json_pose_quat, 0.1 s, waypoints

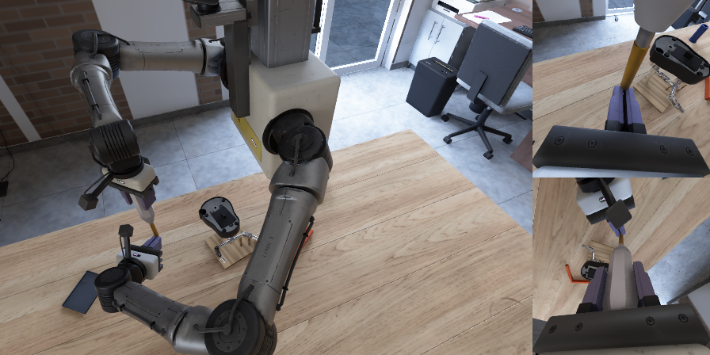R 401 123 1118, -1 -1 -100, 70 -72 0, 34. L 411 136 943, -55 -73 -40, -80 60 0, 2. Base. Camera 337 664 1701, -29 -61 -73, -91 41 2
{"right": {"position": [0.401, 0.123, 1.118], "rotation": [0.002, 0.926, 0.377, -0.003], "gripper": 0.034}, "left": {"position": [0.411, 0.136, 0.943], "rotation": [0.489, 0.377, -0.748, 0.244], "gripper": 0.002}, "base": [0.000, 0.000, 0.000]}

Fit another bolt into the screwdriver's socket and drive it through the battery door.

{"right": {"position": [0.402, 0.123, 1.120], "rotation": [0.000, 0.926, 0.377, -0.002], "gripper": 0.000}, "left": {"position": [0.412, 0.135, 0.943], "rotation": [0.503, 0.333, -0.769, 0.215], "gripper": 0.003}}
